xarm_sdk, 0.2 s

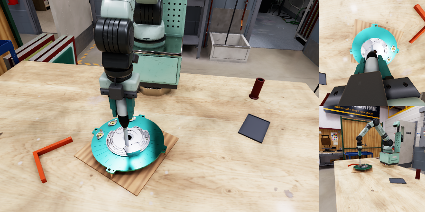R 479 -33 215, -1 0 -100, -2 -100 0, 35. Camera 916 107 600, -78 -6 -62, -11 99 3
arm.set_servo_cartesian([478.7, -33.2, 215.3, 179.9, 0.6, -1.2])
arm.set_gripper_position(315)

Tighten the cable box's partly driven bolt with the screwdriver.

arm.set_servo_cartesian([478.6, -33.2, 216.3, 179.9, 0.6, -1.2])
arm.set_gripper_position(0)
